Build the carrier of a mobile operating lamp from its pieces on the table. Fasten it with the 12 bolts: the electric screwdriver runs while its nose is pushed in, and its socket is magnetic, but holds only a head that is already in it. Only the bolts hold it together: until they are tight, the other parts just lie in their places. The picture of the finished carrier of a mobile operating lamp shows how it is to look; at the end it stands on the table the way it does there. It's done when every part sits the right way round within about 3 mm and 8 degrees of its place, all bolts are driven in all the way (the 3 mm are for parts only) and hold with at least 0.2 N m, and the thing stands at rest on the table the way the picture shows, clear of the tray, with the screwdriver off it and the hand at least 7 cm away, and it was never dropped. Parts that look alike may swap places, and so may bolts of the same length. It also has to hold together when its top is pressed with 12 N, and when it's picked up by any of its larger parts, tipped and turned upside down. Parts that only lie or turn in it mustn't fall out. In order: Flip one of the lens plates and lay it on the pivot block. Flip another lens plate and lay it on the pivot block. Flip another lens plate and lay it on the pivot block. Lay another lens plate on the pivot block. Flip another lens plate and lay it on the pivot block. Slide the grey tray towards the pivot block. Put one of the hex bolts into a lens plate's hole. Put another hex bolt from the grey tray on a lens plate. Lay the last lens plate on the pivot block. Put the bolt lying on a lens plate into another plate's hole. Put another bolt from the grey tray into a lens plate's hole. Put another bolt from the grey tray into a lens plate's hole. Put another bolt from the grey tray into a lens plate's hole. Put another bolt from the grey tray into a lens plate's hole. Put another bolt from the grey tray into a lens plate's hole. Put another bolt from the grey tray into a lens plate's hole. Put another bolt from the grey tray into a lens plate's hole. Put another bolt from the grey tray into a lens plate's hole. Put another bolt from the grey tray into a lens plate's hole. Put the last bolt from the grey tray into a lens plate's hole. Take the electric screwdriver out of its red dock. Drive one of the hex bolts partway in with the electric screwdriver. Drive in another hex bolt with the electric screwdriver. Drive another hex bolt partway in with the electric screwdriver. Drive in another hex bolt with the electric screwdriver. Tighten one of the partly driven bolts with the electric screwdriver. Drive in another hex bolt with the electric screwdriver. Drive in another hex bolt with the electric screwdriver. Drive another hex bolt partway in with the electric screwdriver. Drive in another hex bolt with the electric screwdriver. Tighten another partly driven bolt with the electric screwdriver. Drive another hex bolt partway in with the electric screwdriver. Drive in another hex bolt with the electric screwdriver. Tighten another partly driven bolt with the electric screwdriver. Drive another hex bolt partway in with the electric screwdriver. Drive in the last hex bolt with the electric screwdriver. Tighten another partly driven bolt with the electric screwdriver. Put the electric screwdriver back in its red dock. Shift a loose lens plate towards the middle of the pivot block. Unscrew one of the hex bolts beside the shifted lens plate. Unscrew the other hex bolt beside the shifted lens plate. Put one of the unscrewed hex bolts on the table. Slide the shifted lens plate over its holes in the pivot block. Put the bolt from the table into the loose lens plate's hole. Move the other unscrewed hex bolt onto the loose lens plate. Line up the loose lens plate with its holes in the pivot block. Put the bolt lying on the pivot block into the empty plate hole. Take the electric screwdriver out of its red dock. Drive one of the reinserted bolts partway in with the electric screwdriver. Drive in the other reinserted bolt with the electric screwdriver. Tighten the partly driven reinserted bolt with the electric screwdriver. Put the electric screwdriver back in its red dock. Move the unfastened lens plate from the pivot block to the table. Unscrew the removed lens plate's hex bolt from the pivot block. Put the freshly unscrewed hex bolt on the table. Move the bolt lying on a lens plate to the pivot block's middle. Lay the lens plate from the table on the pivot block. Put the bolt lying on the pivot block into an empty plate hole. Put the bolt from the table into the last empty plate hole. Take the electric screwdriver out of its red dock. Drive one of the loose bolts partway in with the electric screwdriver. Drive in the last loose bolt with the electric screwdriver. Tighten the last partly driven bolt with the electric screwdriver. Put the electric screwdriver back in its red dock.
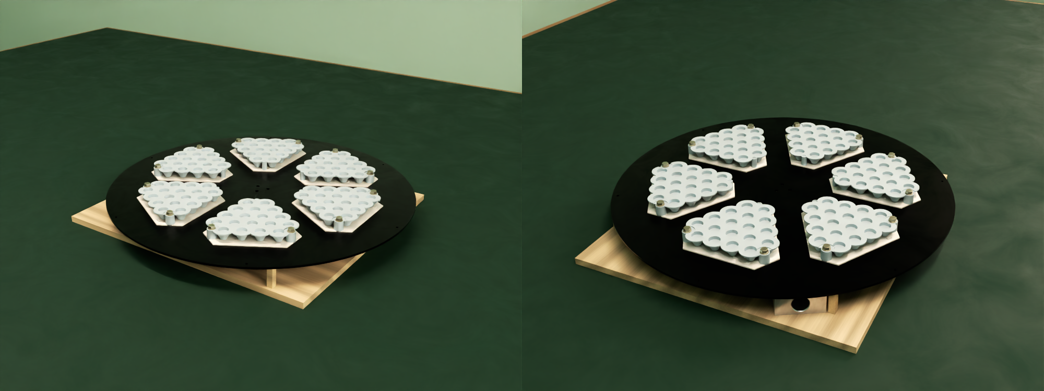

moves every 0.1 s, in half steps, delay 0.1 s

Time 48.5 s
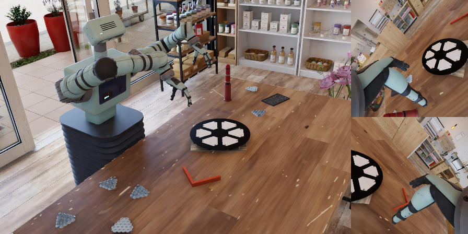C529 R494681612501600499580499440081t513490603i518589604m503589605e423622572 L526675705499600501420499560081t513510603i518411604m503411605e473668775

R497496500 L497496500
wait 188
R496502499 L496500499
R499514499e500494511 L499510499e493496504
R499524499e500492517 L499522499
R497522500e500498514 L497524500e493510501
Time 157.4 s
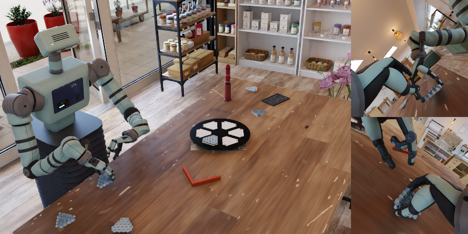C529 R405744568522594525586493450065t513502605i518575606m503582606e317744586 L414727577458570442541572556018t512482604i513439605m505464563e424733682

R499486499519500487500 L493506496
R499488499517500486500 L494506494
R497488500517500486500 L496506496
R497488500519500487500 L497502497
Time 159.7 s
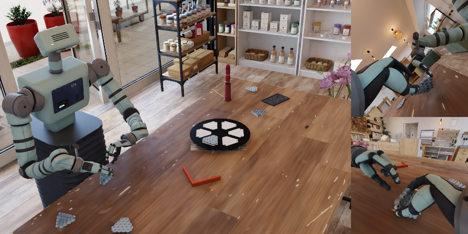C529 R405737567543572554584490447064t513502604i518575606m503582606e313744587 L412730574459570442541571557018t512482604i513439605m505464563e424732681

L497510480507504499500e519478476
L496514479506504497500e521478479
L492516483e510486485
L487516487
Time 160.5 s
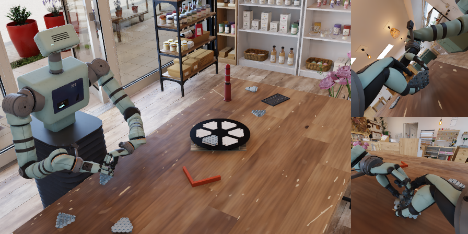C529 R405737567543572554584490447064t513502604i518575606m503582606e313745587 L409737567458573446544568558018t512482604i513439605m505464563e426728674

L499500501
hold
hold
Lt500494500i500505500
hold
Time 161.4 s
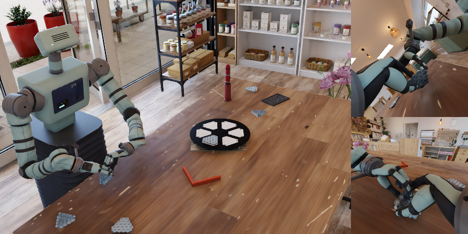C529 R405737567543572554584490447064t513502604i518575606m503582606e313745587 L409738566458573446544568558007t513475604i513446605m505464563e426728674

Lt500496500i501505500
Lt500496500i501505500
Lt500496500i501505500
Lt500496500i500505500
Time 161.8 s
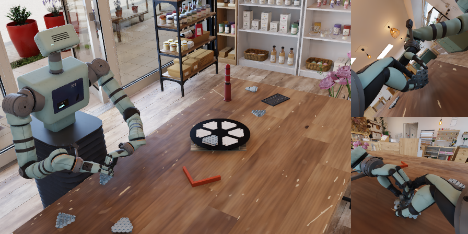C529 R405737567543572554584490447064t513502604i518575606m503582606e313745587 L409738566458573446544568558000t513471605i514452606m505464563e426728674

Lt500495500i500506500
Lt500499499i500502499
Lt500495498i501505498m500500498
Lm500500497
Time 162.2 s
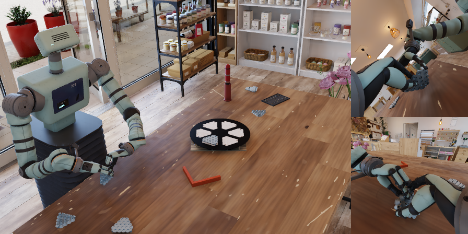C529 R405737567543572554584490447064t512502604i518575606m503582606e313745587 L409738566458573446544568558000t513469604i514455605m505464562e426728674

Lt501494499i501505499
Rt501503500 Lm500500497
hold
Lt500495498m500500498
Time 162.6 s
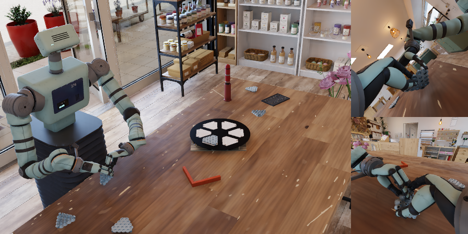C529 R405737567543572554584490447064t512502604i518575606m503582605e313745587 L409738566458573446544568558000t513468605i514455606m505464559e426728674

Lm500499498
hold
hold
hold
hold
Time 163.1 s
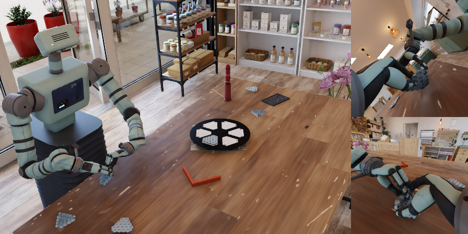C529 R405737567543572554584490447064t512502604i518575606m503582605e313745587 L409738566458573446544568558000t513469604i514455606m505463557e426728674

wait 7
Rt501501500m501498500
R499494501t501500500m500499500
Rt500499500i500501500m500501500
Rt500498500i500502500m500502500
Rt500498500i500503500m500503500
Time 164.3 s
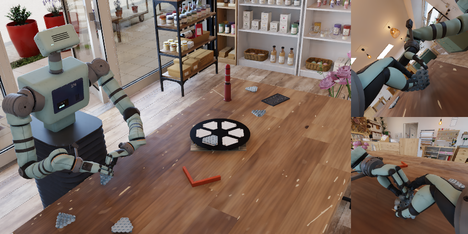C529 R405737567543572554584490447067t512500604i517576606m502583605e313745587 L409738566458573446544568558000t513468604i514455606m505463557e426728674

Rt500497500i500504500m500503500
R499494499t501490499i500508500m501506500
R496490496t501490499i500509500
R492486491t501493499i500509499m501503500
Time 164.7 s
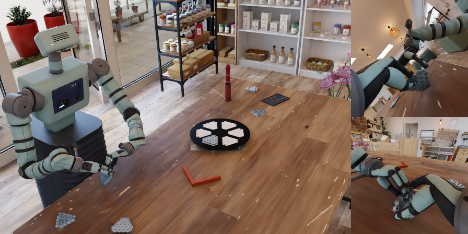C529 R405736566543572554584490447081t512492604i518585606m503589606e312744586 L409738566458573446544568558000t512468604i514455606m505463557e426728674

R487478487
R487476484 Lt501495499
R490480487
R493486496
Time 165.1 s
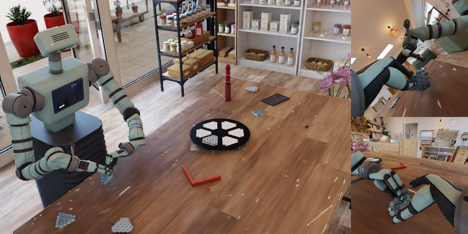C529 R402732563543572554584490447081t513489603i518589604m503590606e311743582 L409738566458573446544568558000t513468604i514455606m505463557e426728674

R497492500
hold
hold
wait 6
R497494500 L501496504501500499500
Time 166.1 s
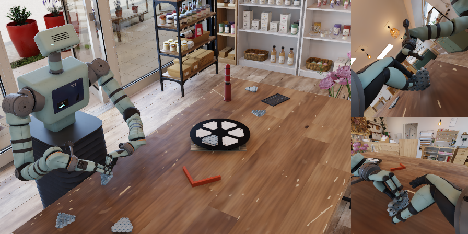C529 R402732563543572554584490447081t513489603i518589604m503590606e311743581 L409738566458573446544568558000t513468604i514455606m505463557e426728674

R492488494497500500500 L508494511506502494500
R487480487494500503500 L520490523510504487500
R486474480487500510500 L532486536516506482500
R485470473477500517500e505474448 L542482546521508476500
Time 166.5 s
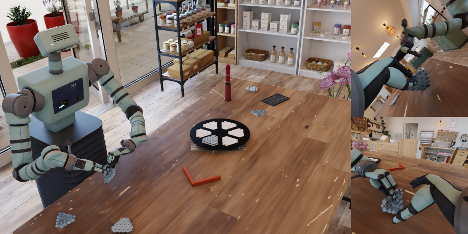C529 R400728559540577550585490447081t513489603i518589604m503590606e310740576 L413737571464580453551559562000t513468604i514455606m505463557e432725677

R488470473474498520500 L545482551524508473500
R490472473473498521500 L546484553524510473500t502496499
R490474473470498521500 L546486553524510473500
R489474472470498521500 L546488553524510473500
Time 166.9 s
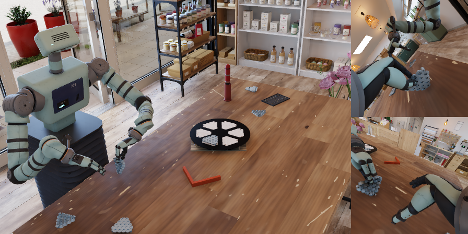C529 R397724552526591533586493450081t513489603i518589604m503590606e311733563 L423734582479593471565535567000t513468604i514455606m505463557e445713682

R489474474470498521500e513462453 L546486553526510472500
R489476474470498521500 L546482550526510472500
R490476473470498521500 L546480550524510473500t500496498
R492476474473498521500 L545480551526508475500
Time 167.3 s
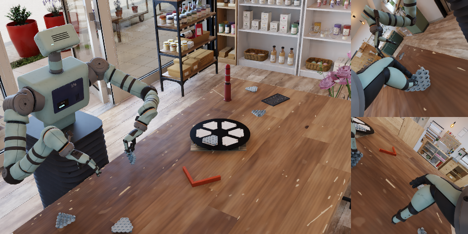C529 R395720545511599511588496453081t513489603i518589604m503590606e313724553 L434732594498599490574508566000t514468604i514455606m505463557e453701685

R493480482479498515500 L546480553527508473500
R493486487487498510500 L550482554526510472500t501496499
R496492496493500504500 L550484551526510472500
R499496501 L549486550526510472500
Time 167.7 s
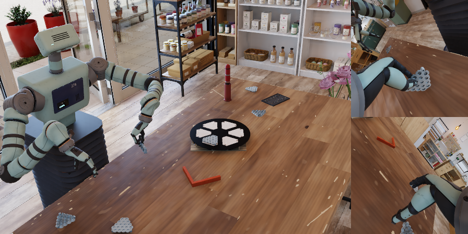C529 R393717542502600500589498454081t513489603i518589604m503590606e314718548 L445729606519598508577480561000t513468604i514456606m505463557e458690688

R499496501500500500500 L546488553526510472500t501495499
L542492551524508473500
L535502541520506480500i500504498
L525516531516506485500
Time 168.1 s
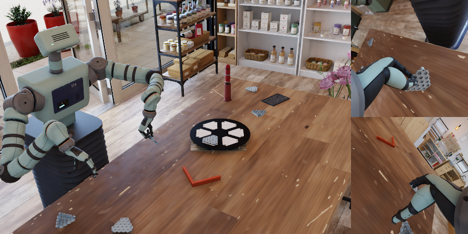C529 R393717542502600500589498454081t513489603i518589604m503590606e314718548 L455729616537590523574456551000t513468604i514456606m505463557e460682690

L511530517510504490500
L497538503506500494500
L486536494506500492500
L482530490507500487500
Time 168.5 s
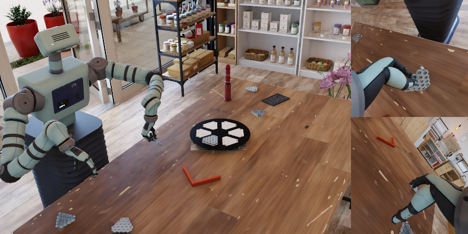C529 R393717542502600500589498454081t513489603i518589604m503590606e314718548 L456737618544585528572448546000t513467604i514456605m505463557e459685688

L476522487509500483500t500496499
L476520487509500483500t500497499i500503499
L479520490506500489500t500499500i500501500
L482518493t500501500i500499500
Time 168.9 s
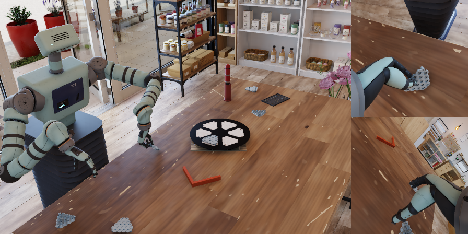C529 R393717542502600500589498454081t513489603i518589604m503590606e314718548 L452742615553578533565438543000t513467604i514455605m505463557e457687682

L487518496499502501500t500502500i500499500
L492522497497500506500t500502500i500498500
L494522497493500510500t501503500i500497500
L496520499489500517500
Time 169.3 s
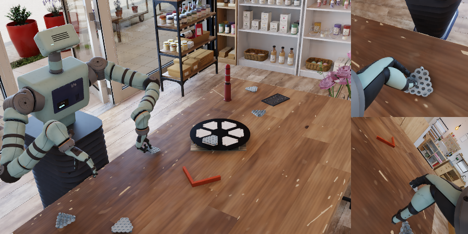C529 R393717542502600500589498454081t513489603i518589604m503590606e314718548 L449748613550581531568441544000t513470605i514453605m505463557e456691681

L496512501486500522500t500508500i499491500m500500502
L496506501483500525500t500515500i499485499m500501503
L496502501480500528500t500515499i499484498m500501503
L496500501480500531500t499502500i499497500m500501503
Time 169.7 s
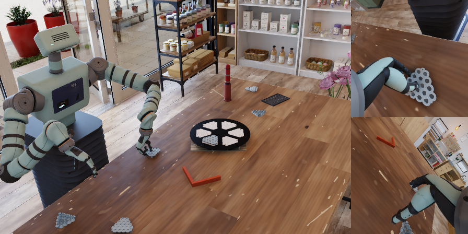C529 R393717542502600500589498454081t513489603i518589604m503590606e314718548 L448750613533592520577461550017t513482605i513442604m505464559e455696688

L494500500483500528500t499501500i499494501m500500502
L493498499486500522500t500504500i500490501m500500502
L490496496489500517500t500510500i500483500
L490490496490500513500i500484499
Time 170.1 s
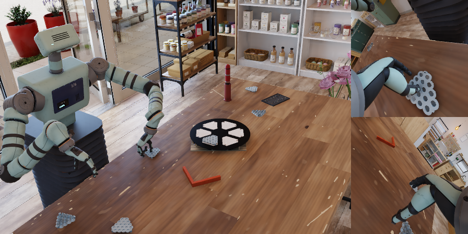C529 R393717542502600500589498454081t513489603i518589604m503590606e314718548 L446750612516598509582482553026t513486604i513432605m505464562e454700692

L494480500494500508500i500488499
L497472503499496504500t500503500i501500500
L500476503499486501500t500507500i500500501
L503482503496478501500t500512500i500495501
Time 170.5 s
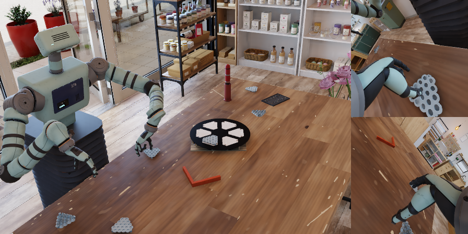C529 R393717542502600500589498454081t513489603i518589604m503590606e314718548 L446745611511599507580487558037t512493605i513424605m505464562e455699694

L506490506496470501500t500516499i500489499
L506496506496466501500t500514499i500489499
L507496504494464503500
L507496504494464503500
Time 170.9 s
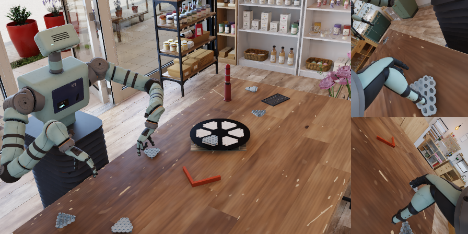C529 R393717542502600500589498454081t513489603i518589604m503590606e314718548 L448744612508599506563490577060t512510603i513412604m505464562e455700700

L506498506494464503500
L506498506496464504500
L507498504496464501500
L506498503496464501500
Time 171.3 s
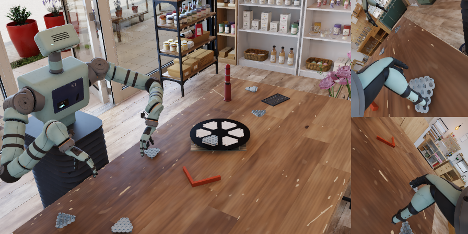C529 R393717542502600500589498454081t513489603i518589604m503590606e314718548 L450744613505600504540494592061t512511603i513411604m505464562e455700706

L506498506494464503500
L506498506494464503500
L506498506494464503500
L504496504496466501500
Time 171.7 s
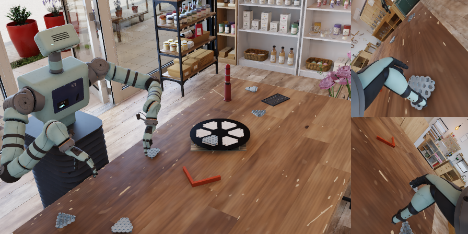C529 R393717542502600500589498454081t513489603i518589604m503590606e314718548 L452744614502600501512499599061t512511603i513411604m505464562e454701711

L503496503497474500500
L501498501497482500500
L500498503499490501500
hold
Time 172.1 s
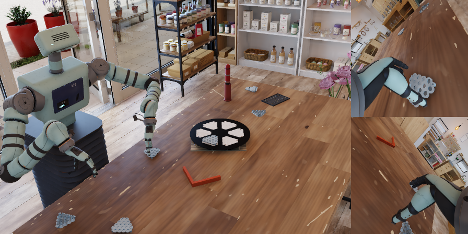C529 R393717542502600500589498454081t513489603i518589604m503590606e314718548 L453744614501600500497500600061t512511603i513411604m505464562e453702713

hold
hold
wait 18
L499490501
L499478501
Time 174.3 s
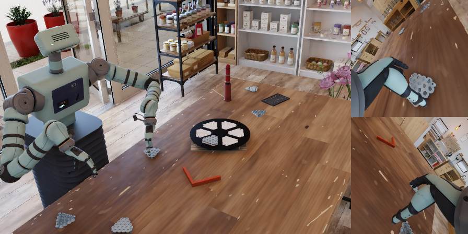C529 R393717542502600500589498454081t513489603i518589604m503590606e314718548 L453744614501600500497500600061t512511603i513411604m505464562e453702713

L497460503
L494442503
L496440501e511476494
L497454500
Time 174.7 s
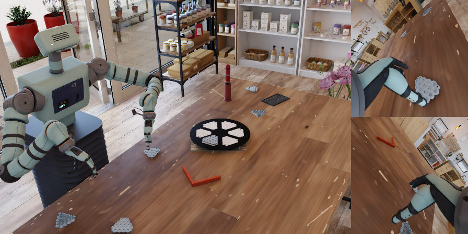C529 R393717542502600500589498454081t513489603i518589604m503590606e314718548 L452733614501600500497500600061t512511603i513411604m505464562e456697713

L500470500
L499484501
hold
hold
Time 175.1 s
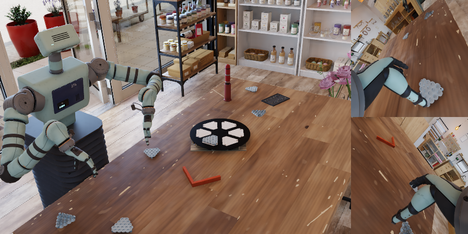C529 R393717542502600500589498454081t513489603i518589604m503590606e314718548 L452729614501600500497500600061t512511603i513411604m505464562e456695712

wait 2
B502503500
B509512500
B517525500
R511498506 B523534500
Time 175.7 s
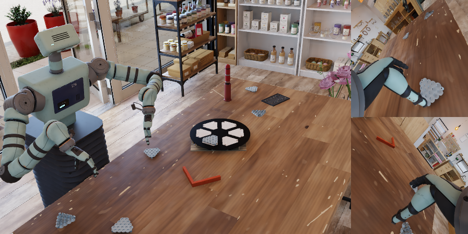C529 R396717542503600500589497454081t513489603i518589604m503590606e321718550 L455729615502600500497500600061t512511603i513411604m505464562e463695714

B526537500
B524534500
B516524500
B507510500
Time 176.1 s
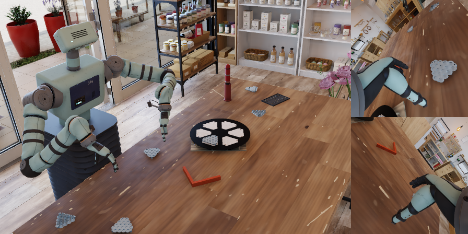C529 R417717549501600500589499454081t513489603i518589604m503590606e336718556 L476730622500600500497500600061t512511603i513411604m505464562e479695720

hold
hold
hold
hold
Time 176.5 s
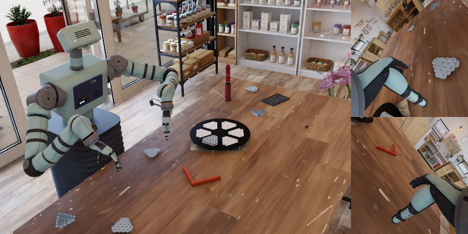C529 R415717549503600500589498454081t513489603i518589604m503590606e337718556 L474729621501600500497500600061t512511603i513411604m505464562e480695720

hold
hold
hold
hold
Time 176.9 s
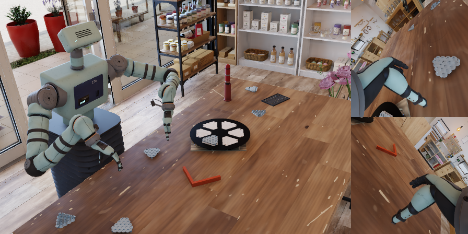C529 R417717549502600500589498454081t513489603i518589604m503590606e337718556 L476730622501600500497500600061t512511603i513411604m505464562e480695720

hold
hold
hold
hold
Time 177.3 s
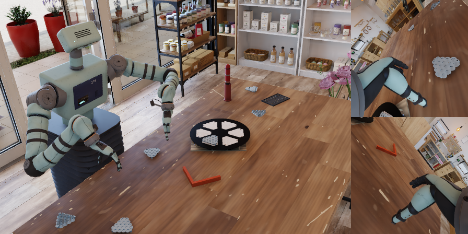C529 R417717549502600500589498454081t513489603i518589604m503590606e337718556 L475730622501600500497500600061t512511603i513411604m505464562e480695720

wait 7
Li501500500m500500502
Li502500500m499498515
Li504500500m498482534
Li504500500m499462539
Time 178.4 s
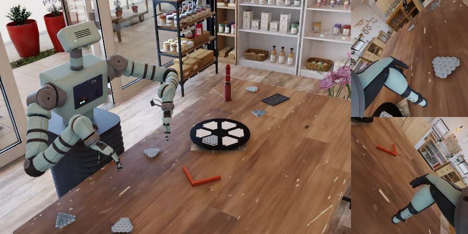C529 R417717549502600500589498454081t513489603i518589604m503590606e337718556 L475730622501600500497500600061t512511603i515411604m504462578e480695720

Lm499454528
Lm500467512
Lm500480501
Lm500489499
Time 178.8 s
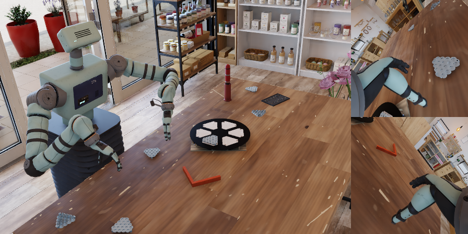C529 R417717549502600500589498454081t513489603i518589604m503590606e337718556 L475730622501600500497500600081t512511603i518411604m504417606e480695720

hold
hold
L492496500m500499500
L480496497
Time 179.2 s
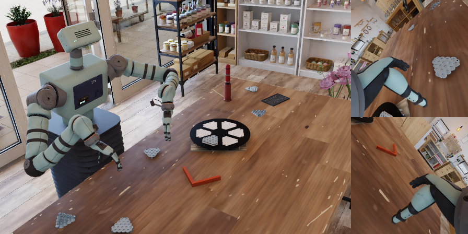C529 R417717549502600500589498454081t513489603i518589604m503590606e337718556 L475729622501600500497500600081t512511603i518411604m503411605e480695720

L463500491
L446502485
L441512482
L441528482
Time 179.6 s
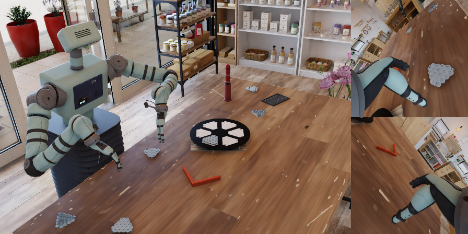C529 R417717549502600500589498454081t513489603i518589604m503590606e337718556 L465731618501600500497500600081t512511603i518411604m503410605e479698715

L448544487500502500500
L456554492
L468546495
L480530497
